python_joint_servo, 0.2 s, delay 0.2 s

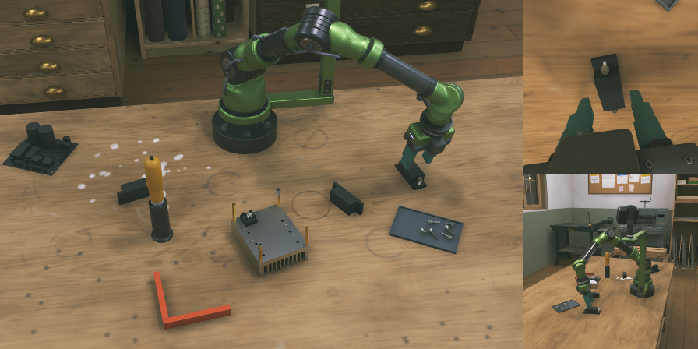R joints -27 48 42 86 -43 80 35, 231 383 63, -25 -7 -97, 22 -97 1, 48. Camera 1372 -139 1070, -74 10 -66, 13 99 0
arm.servo_j([-0.473, 0.835, 0.731, 1.494, -0.753, 1.393, 0.617])
arm.gripper.move(0.048)

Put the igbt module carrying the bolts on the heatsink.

arm.servo_j([-0.481, 0.885, 0.711, 1.535, -0.743, 1.283, 0.667])
